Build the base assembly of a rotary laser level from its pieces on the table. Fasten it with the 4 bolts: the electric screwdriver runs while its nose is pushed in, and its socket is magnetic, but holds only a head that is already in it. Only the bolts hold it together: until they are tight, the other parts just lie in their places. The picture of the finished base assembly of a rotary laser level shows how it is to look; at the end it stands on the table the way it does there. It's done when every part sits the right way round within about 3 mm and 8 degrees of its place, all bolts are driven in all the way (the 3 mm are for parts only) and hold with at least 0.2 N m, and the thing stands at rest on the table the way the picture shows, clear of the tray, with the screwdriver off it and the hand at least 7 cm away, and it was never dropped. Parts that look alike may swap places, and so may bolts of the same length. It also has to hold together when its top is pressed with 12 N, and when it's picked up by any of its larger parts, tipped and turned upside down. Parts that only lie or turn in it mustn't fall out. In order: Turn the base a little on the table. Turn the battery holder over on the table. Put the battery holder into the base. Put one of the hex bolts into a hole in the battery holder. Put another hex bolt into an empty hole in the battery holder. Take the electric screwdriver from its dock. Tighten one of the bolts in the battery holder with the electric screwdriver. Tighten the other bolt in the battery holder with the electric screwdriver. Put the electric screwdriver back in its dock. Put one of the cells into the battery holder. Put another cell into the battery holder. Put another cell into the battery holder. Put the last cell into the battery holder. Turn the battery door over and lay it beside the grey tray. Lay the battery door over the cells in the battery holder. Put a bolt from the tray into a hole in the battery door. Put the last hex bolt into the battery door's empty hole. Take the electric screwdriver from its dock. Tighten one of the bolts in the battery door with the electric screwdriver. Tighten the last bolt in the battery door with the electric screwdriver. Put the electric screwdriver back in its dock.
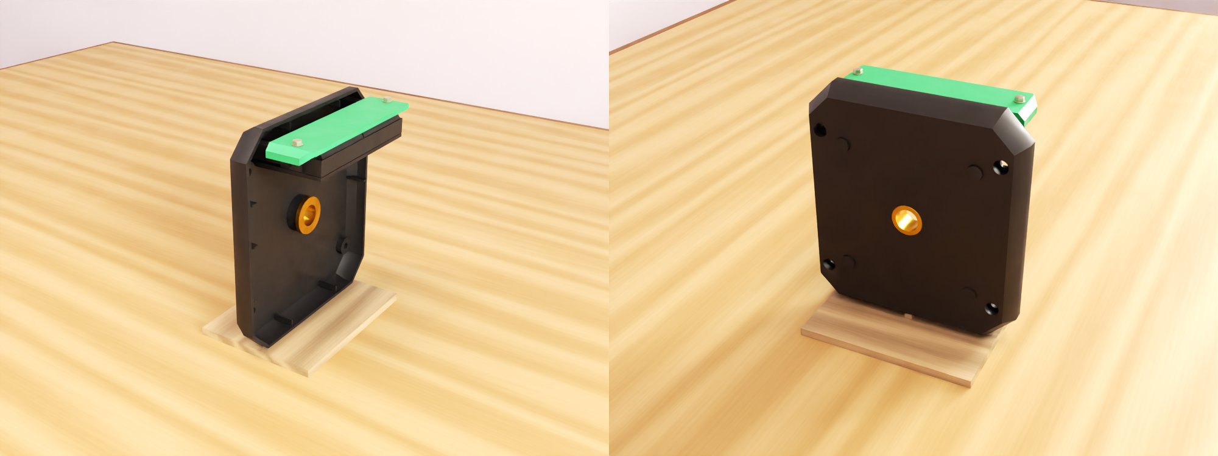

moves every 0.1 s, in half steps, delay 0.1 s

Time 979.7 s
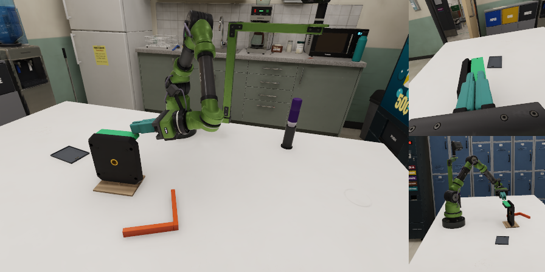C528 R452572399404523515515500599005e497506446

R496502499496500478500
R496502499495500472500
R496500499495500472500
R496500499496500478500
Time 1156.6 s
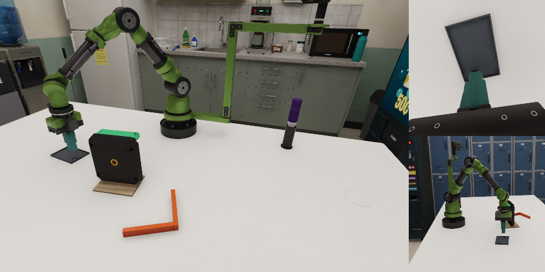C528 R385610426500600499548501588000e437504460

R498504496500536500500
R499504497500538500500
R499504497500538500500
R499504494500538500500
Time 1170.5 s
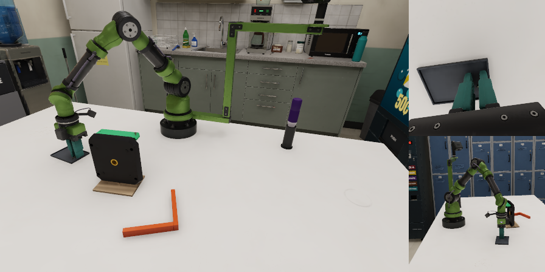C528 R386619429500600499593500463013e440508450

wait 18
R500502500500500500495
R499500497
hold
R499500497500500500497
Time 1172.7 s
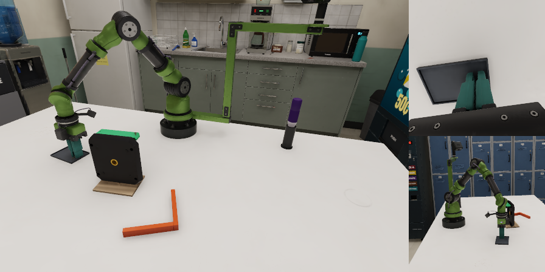C528 R386619429500600500593500463007e440508450

R500500500
hold
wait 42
R500492500
R500476500
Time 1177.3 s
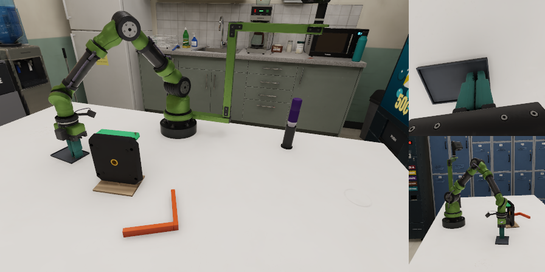C528 R386618429500600500593500463006e440508450

R504460498
R509452494503504499500
R514450490507512497500
R517454490512522493500
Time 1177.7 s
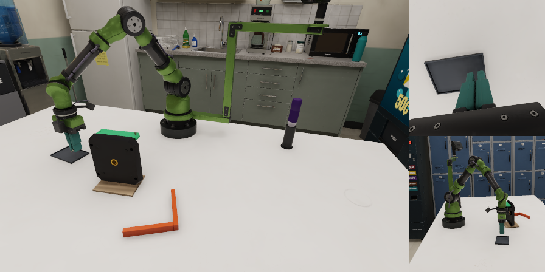C528 R387610428500600501592500461006e443505452

R520458489513532492500
R524460482509536494500
R527460477504536498500
R527460477502538501500
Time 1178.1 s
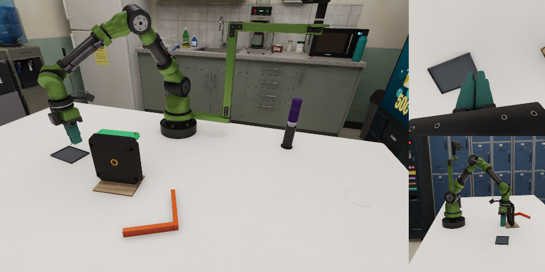C528 R393599424506600507578500438006e450503450

R527460475499538502500
R527462475497538501500
R527462475497536501500
R527462475500536500500
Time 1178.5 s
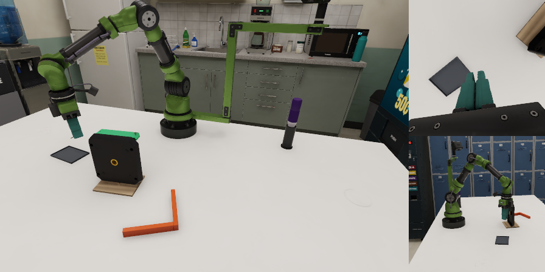C528 R398592420506600504560500420006e454500452

R528460476502536497500
R530462477505536489500
R529464479507534483500
R528468483507530478500
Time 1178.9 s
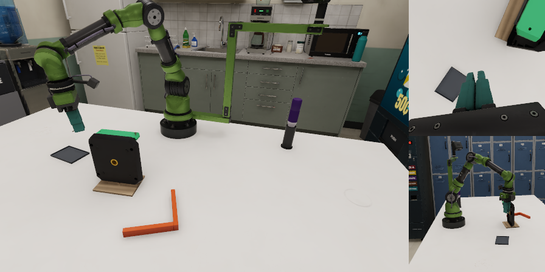C528 R404583414513599504536499407006e458499452

R529472486507526476500
R527474485506524473500
R523474484506522470500
R522476486505520467500
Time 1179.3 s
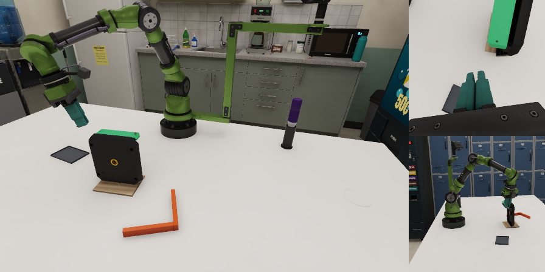C528 R411576411535594505515500401006e454502449

R521478487504518466500
R519480486502516465500
R520480489502516465500
R520482489500516464500
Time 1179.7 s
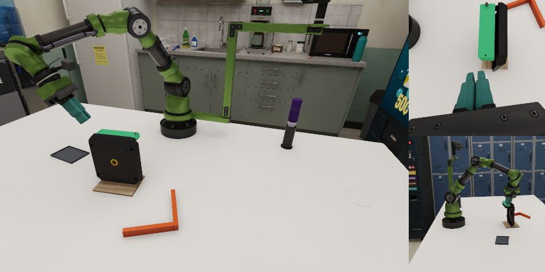C528 R415571408558582501502500400006e446507447

R517482490499514466500
R516486491498514464500
R516488491498514464500
R514490490496512466500
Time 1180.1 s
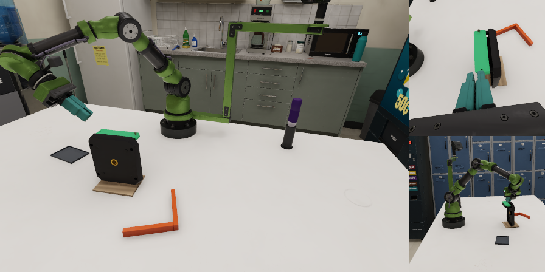C528 R418568406575566494492500400006e441509448

R514494490496510471500
R521502490497508479500e483506508
R526510491499506487500
R522518493499502494500e502498501
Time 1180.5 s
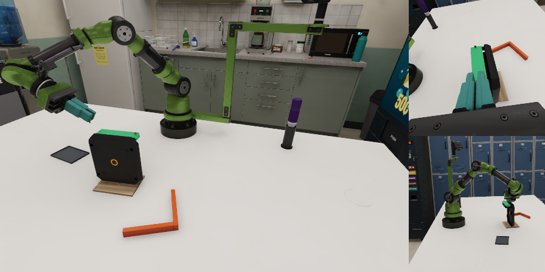C528 R423568404586550487486499401006e435512449

R517522497
R508514498
hold
hold
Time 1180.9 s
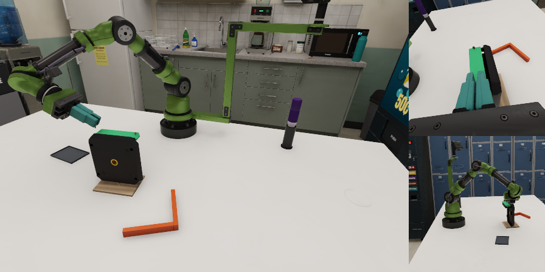C528 R425571403586549487485499401006e436511449

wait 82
R503502499
R512506501
R517508500
R513508499
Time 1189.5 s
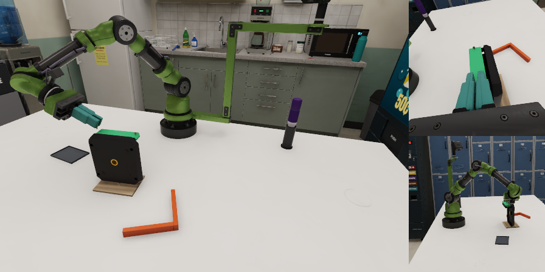C528 R427572403586549487485499401006e437511448

R506508499
R503506499
hold
R500500500
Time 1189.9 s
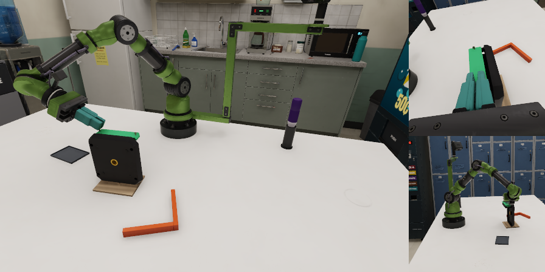C528 R428573403586549487485499401006e438511448

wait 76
R500502500
R500504500
hold
hold
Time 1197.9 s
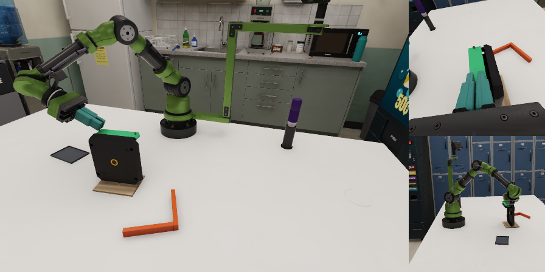C528 R428574403586549487485499401006e438511447

hold
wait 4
R503500499
hold
hold
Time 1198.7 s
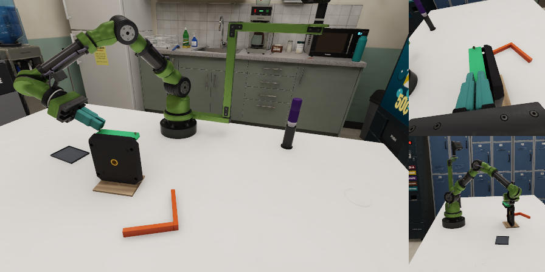C528 R429574403586549487485499401006e438511447

R500502500501500496500
R500502500500500490500
R497500501497500486500
R497500501497500483500
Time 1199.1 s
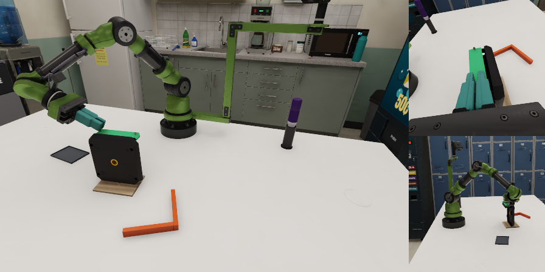C528 R429574403588545487485500401006e436512447

R497500501496500481500
R496500502496500481500
R494500501496500481500
R494500501498500482500
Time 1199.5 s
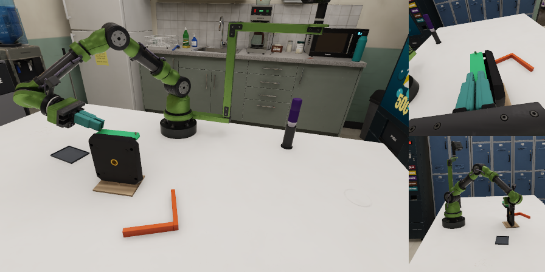C528 R428574403594531486485499401006e430516449

R494500501498500484500
R497500501498500489500
hold
R500502500
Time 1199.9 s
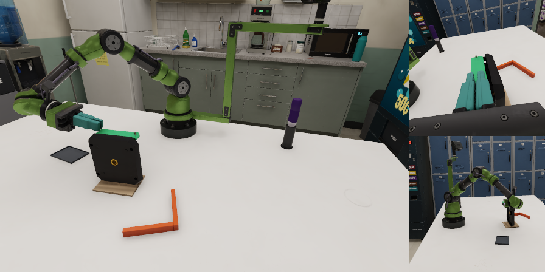C528 R427574403597521485485499401006e424520450

hold
hold
R500502500
hold
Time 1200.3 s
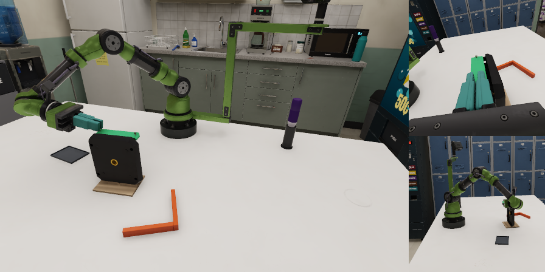C528 R427574403597521485485499401006e424520450

hold
hold
hold
hold
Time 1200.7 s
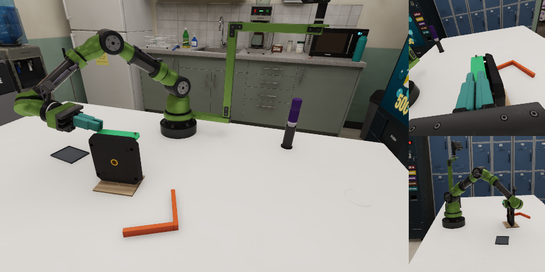C528 R427574403597521485485499401006e424520450

Re472502534
hold
hold
R500500500
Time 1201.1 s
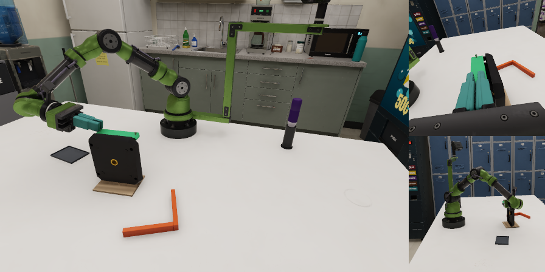C528 R427574403597521486485499401006e421520455

hold
hold
hold
hold
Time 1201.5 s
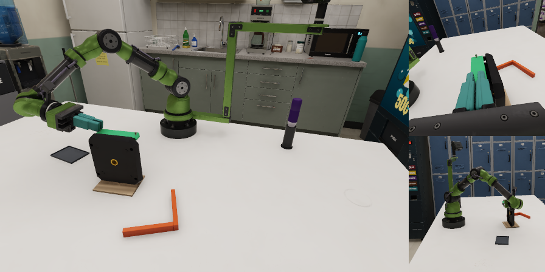C528 R427574403597521485485499401006e421520455

hold
hold
hold
hold
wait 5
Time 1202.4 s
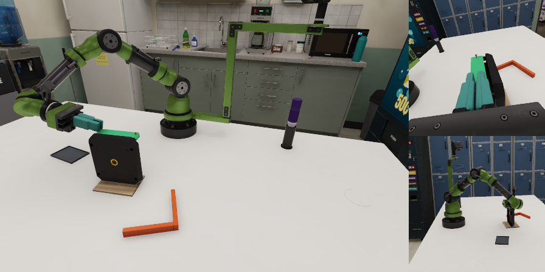C528 R427574403597521485485499401006e421520455

hold
hold
hold
hold
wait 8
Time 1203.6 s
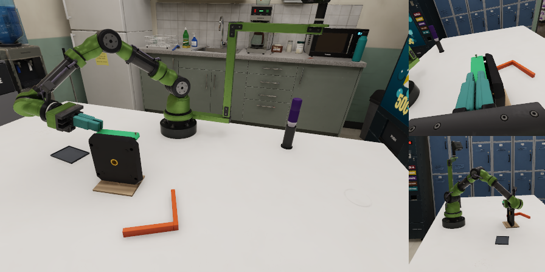C528 R427574403597521485485499401006e421520455

hold
hold
hold
hold
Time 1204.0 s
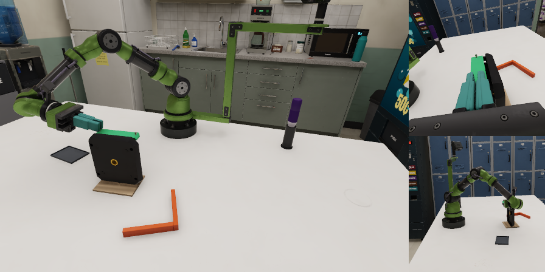C528 R427574403597521485485499401006e421520455

hold
hold
hold
hold
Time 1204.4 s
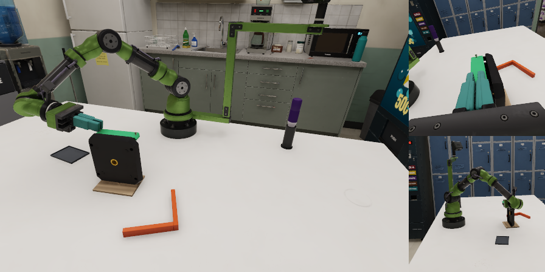C528 R427574403597521485485499401006e421520455

hold
hold
hold
hold
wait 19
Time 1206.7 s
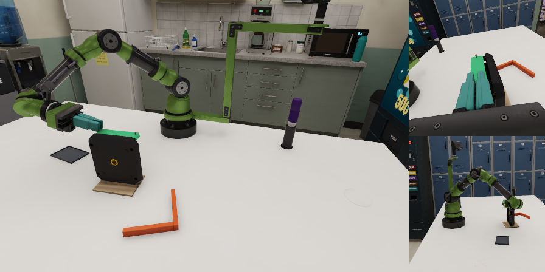C528 R427574403597521485485499401006e421520455

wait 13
R500500500500500500505
R500500500500500500504
hold
hold
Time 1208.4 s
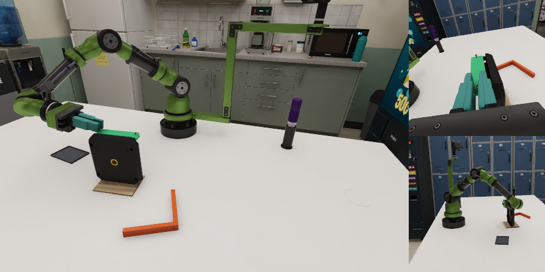C528 R427574403597521485485499401010e421520455

hold
R498498499
R498492499
R500488500
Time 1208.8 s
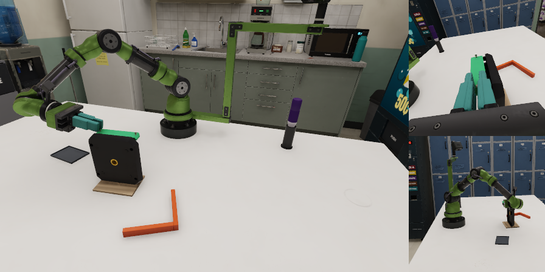C528 R427574403597521485485499401010e421520455

R500486500500500500516
R499488502
R497490501
hold
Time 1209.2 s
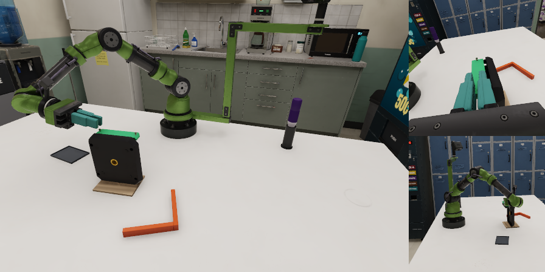C528 R427571403597521485485499401011e421519455

hold
hold
hold
hold
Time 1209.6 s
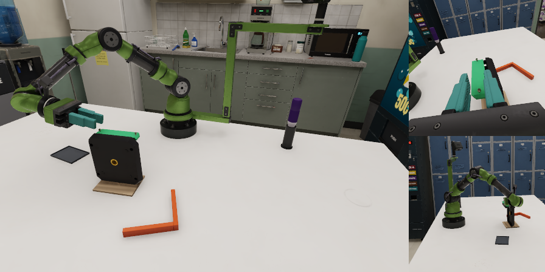C528 R427571403597521485485499401026e421519456

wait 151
R497498501
R486486503
R483472500
R516470491501490503500e502494508
R560472480501480503500
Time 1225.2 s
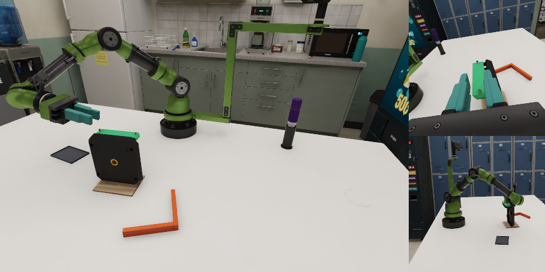C528 R425567403597522486486499401026e420519457

R588476473501476503500
R598480473499478504507
R601484479499478504500
R602488485499478504500
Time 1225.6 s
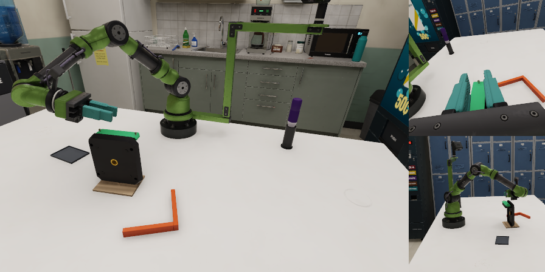C528 R447562397597525505505499400026e430513452

R603492488499478504500
R604494493499476504500
R607496500499476504500
R609498504499478504506
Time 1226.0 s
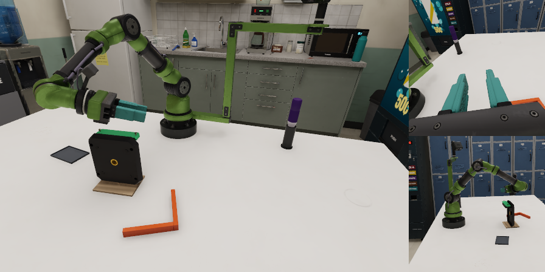C528 R470560396593528522523499403033e442509447

R609500506499478504500
R607502510498478503500
R604502515498478503500
R603500519499478504500
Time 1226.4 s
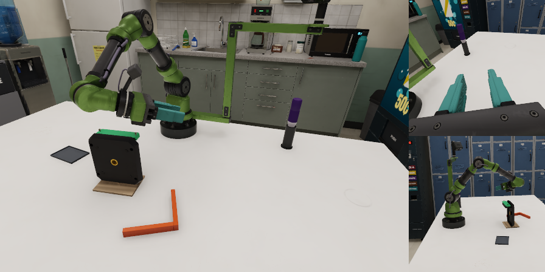C528 R493561398588531537539499408039e453506444

R602498524499478504500
R602498531498478503507
R600500539498478503500
R597500542498478503500
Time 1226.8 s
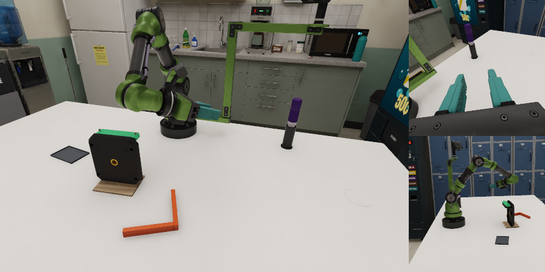C528 R516560405579534551554500416039e464504443

R594500547498478503500
R592498553496478502500
R589500558496478502500
R584506557498478503500
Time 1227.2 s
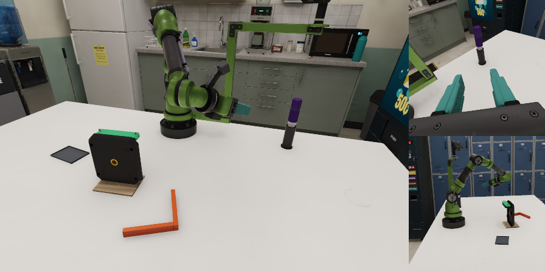C528 R534560414570537561566499425046e471503444

R578510553498480503500
R572512547496482502507
R563516538496484502500
R555516533499486502500
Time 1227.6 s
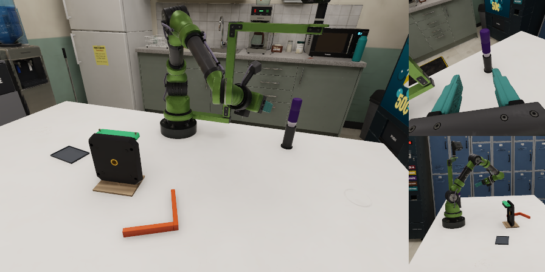C528 R552563426558540571578500437053e482504443

R551516532499486502500
R551518532497486501500
R551520532497486501500
R551524532497486501500
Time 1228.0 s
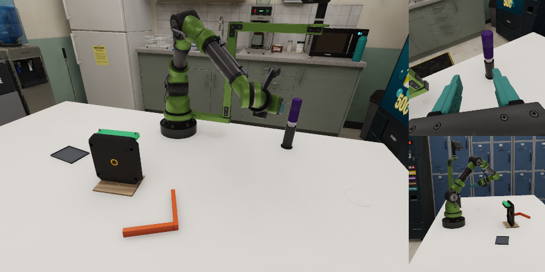C528 R563567433549541577584500446053e489507441

R551526532496486502500
R551526535496488502500
R552526533497488501500
R552526530497486501500
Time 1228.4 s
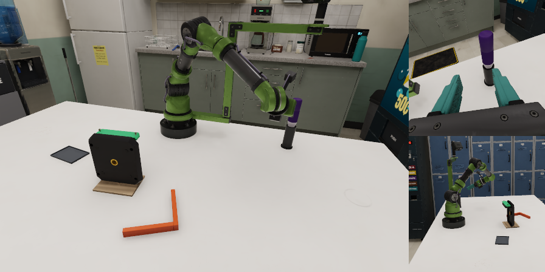C528 R574573441541544580589500455053e498512439

R553526529497486501500
R550526529497488501507
R542522524499490502500
R530516516499492502500
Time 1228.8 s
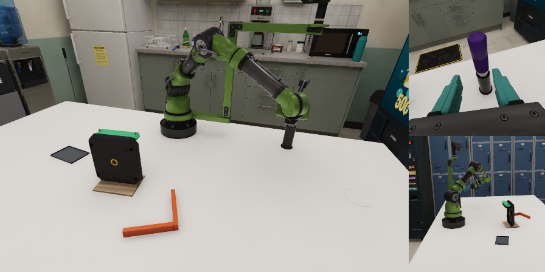C528 R584578446533545583593499463053e506518437

R516508508
hold
hold
hold
hold
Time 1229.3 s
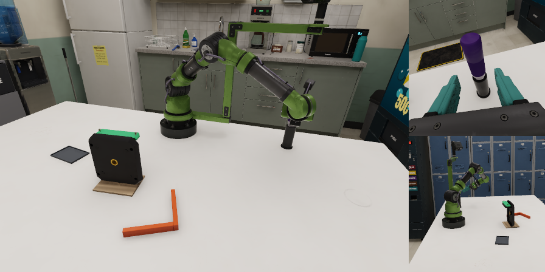C528 R587579448530546584594500466060e510521437

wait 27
R503504507
R508512520
R512518532
R513520538
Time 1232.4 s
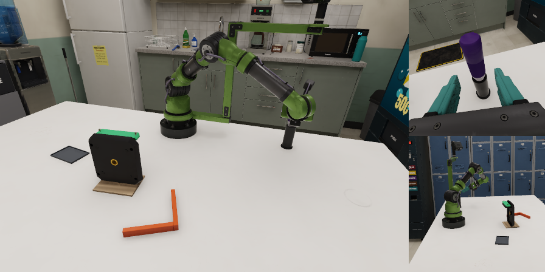C528 R588580450531545584594500466060e510521438

R513516538
R510510531
R509508523
R508506520
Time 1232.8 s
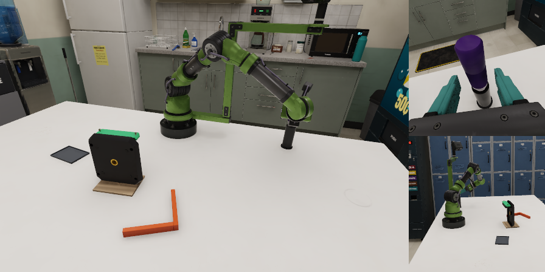C528 R590584457530546584594500466060e512520440

R507504514
hold
R500500500
R498500499500500500460
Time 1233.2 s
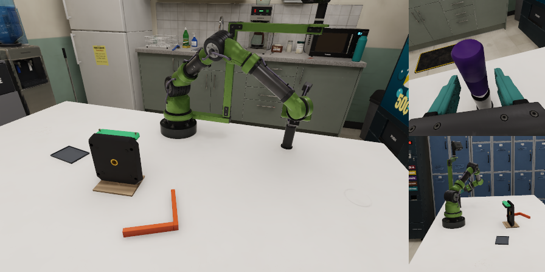C528 R592585460530545584594500466060e513520441

R500500500500500500460
R500500500500500500460
R500500500500500500460
R500500500500500500460
R500500500500500500490
